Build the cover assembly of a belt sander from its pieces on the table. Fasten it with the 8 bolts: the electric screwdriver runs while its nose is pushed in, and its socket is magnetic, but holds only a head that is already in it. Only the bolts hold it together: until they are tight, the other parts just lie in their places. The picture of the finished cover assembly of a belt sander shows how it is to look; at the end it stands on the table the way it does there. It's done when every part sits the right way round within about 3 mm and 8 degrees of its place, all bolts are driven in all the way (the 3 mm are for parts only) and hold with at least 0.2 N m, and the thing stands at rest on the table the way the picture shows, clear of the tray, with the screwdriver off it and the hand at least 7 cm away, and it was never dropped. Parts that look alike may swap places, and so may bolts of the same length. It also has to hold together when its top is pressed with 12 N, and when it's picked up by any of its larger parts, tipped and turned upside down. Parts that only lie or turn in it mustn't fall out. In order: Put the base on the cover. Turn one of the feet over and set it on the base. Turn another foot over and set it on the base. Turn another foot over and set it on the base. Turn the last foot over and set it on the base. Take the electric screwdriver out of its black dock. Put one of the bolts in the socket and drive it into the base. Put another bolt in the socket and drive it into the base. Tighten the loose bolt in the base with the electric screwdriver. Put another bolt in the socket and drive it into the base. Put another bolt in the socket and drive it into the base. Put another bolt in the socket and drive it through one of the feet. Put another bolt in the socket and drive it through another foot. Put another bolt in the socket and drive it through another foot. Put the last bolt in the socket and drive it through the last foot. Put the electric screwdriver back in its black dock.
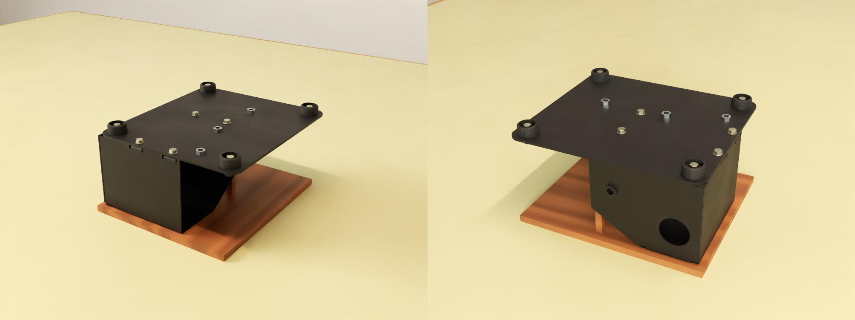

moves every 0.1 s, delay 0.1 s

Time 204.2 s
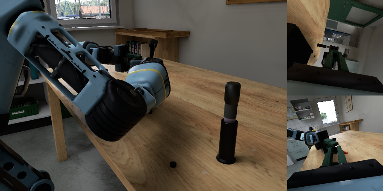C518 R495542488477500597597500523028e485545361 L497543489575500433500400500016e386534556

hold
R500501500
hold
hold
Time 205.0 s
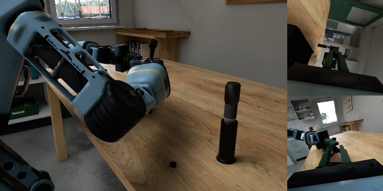C518 R495542486477500597597500523030e485544358 L496543490574502433499400497016e386531558

R506506470493500498500 L502508506524507494500e515467515
R508509462489500497500 L504511505533510491500
R509512456484500496500 L506511504537514489500
R509515453480500495500 L506512503539518489500
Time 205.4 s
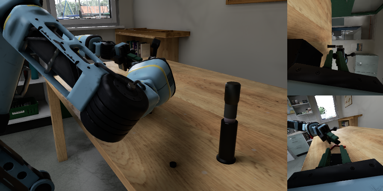C518 R498545472478515596597500523030e488532343 L498546493567521429485410459016e394516563

R510518452479500495500 L506513503538521488500
R510518451479499495500 L505513503537523488500
R510518450478499495500 L505513503535526489500
R510517450478500495500 L505512503533529489500
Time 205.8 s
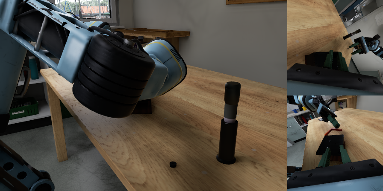C518 R502553451480546587597499523030e488514329 L500552494550551430451450429016e406501562

R510517449478500495500 L505512503530531490500
R509516449478500495500 L505512504527532491500e529486482
R509516450478500495500 L504513504523529493500
R510516450478499495500 L502515502518524495500
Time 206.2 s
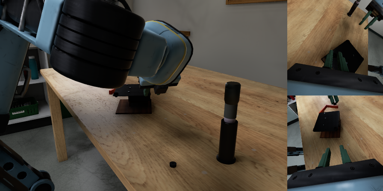C518 R506560428485573567597500522030e485503321 L502557496528574439416489448016e418496554

R511516448478499495500 L501517501511517497500
R511515448478500494500 L501517501505509498500
R510514448478500494500 L500514500502503499500
R510514448479500495500 L500509500501501500500
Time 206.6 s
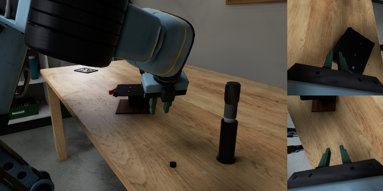C518 R511567405492592539597499523030e481498317 L503565496519582445406499466016e422498550

R509514449479500496500 L500505500
R509515453480500496500 L500502500
R508516461483500496500
R506519471488499497500
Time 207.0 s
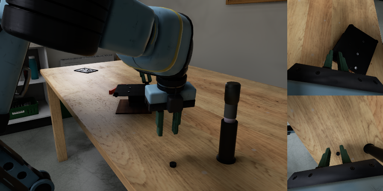C518 R515574384498599510597500522030e479496315 L503566496519582446406499467016e423499550

R503520482492499498500
R502519492496500499500
R501515498
R500510500
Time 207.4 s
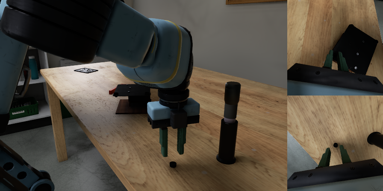C518 R516582377500600500597500523030e479498315 L503566496519582446406499467016e423499550

R500505500
R500502500
hold
hold
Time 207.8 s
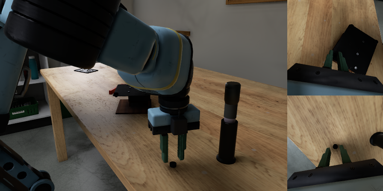C518 R516584377500600500597500523030e480499316 L503566496519582446406499467016e423499550

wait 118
R500501500
R500503500 L501501500
R500505500
R501507500 L501502500
R501508500 L501502500
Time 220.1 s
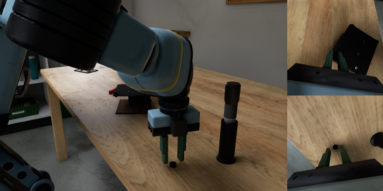C518 R516585377500600500597500523030e480500316 L503567496519582446406499467016e423499550

R500508500
R500506500 L500501500
hold
hold
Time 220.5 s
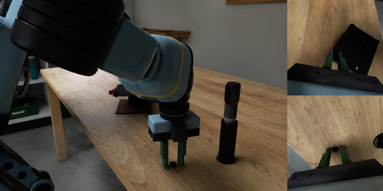C518 R516588377500600500597500523030e480501317 L503567496519582446406499467016e423500549

R500500500500500500470
hold
hold
hold
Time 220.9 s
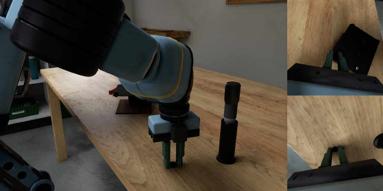C518 R516588377500600500597500523016e480501317 L503567496519582446406499467016e423500549

hold
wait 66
L500500500500500500514
R500497500 L500500500500500500511
R500494500
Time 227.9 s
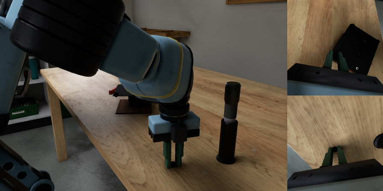C518 R516588377500600500597500523016e480501317 L503567496519582446406499467029e423500549

R500488501
R500482500
R501478500 L500497500
R500478501 L500493500
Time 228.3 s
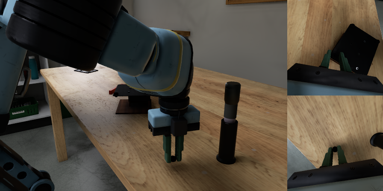C518 R516582377500600500597500523016e479498315 L503567496519582446406499467027e423500549

R500483500 L500488500
R500488500 L500485499
R500494500 L500485500
R500498500 L501488500
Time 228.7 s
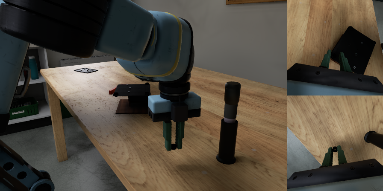C518 R516575377500600500597500523016e478496314 L503562496519582446406499467027e423496550

L500493500
hold
hold
hold
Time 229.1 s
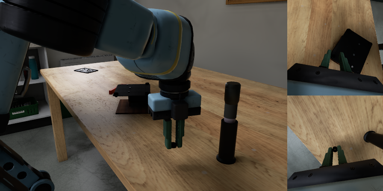C518 R516575377500600500597500523016e478496314 L503559496519582446406499467027e423495551

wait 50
R500500501 L500500500500499500503
R499499506502500500500 L499499500497495501500
R497497513505500501500 L497497500494491501500
R494494525510500502500 L494495501490484503500
R492492535514500503500 L491493501485478505500
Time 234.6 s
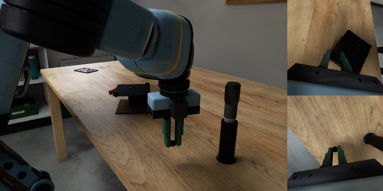C518 R515574381499600506597500523016e479496315 L502558496523579443410496458030e418496554

R491490544517500504500e507502506 L488492501479473507500e470505521
R490488550519500505500 L487490502474470508500
R491486553520500505500 L487488503471470509500
R490487553520500505500 L486488503470472510500
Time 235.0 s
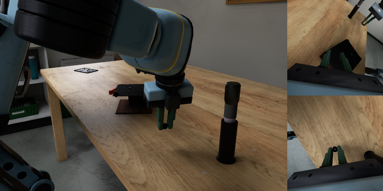C518 R511569401493595531597500523016e482499318 L497554497542561433436467430030e404500563

R490486553521500505500 L485489503468474511500
R490485552521500505500 L486488503466477511500
R490485551521500505500 L485488503465479511500
R490485551521500505500 L485488503464482511500
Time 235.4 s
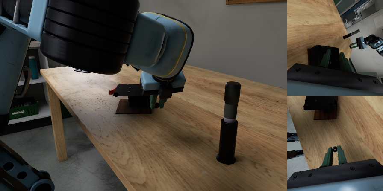C518 R507563425486580559597500523016e486505323 L491549498560535429472425440030e388510567

R490484551520500505500 L487488503463485511500
R490484551520500505500 L490489502465488510500
R491484551521500505500 L496491498471491507500
R490485549521500505500e506526524 L502493493478494504500
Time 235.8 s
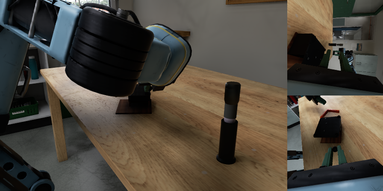C518 R503556447481557580597500523016e490515332 L486544500572510431496402483030e375525564

R490484549520500505500 L508495489487497502500
R490484548520500505500 L511497489494499501500
R491485548520501505500 L510499491
R491485546520501504500 L507500494
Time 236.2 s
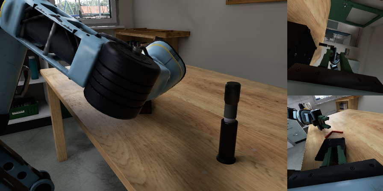C518 R499549469477529593597500524016e490530345 L489542495575500434500400500030e378531560

R491486541518500504500 L503500497
R492488534514500504500
R495491524510501502500
R497495515506501501500
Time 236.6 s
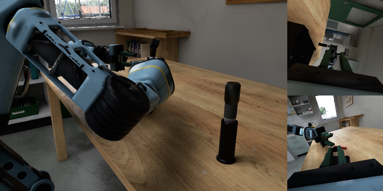C518 R496543486476504597597500524016e485544359 L490543494575500434500400500030e379531560

R499498506503500501500
hold
hold
hold
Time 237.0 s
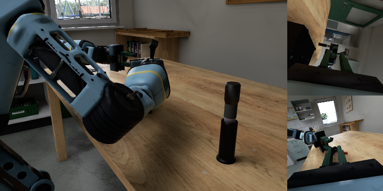C518 R495542488477500597597500523016e484546361 L490543494575500433500400500030e379531560

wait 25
L501500499
L503500498
L505500496
L508500493
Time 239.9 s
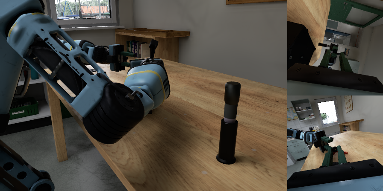C518 R495542488477500597597500523016e484546361 L491542494575500433500400500030e380531560

L510500491
L510500491
L509499492
L507499495
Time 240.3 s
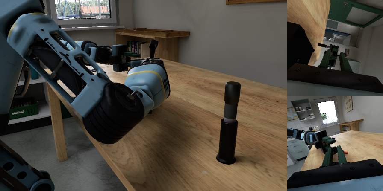C518 R495542488477500597597500523016e484546361 L495542490575500433500400500030e385532558

L504500497
hold
hold
L500500500500500500470
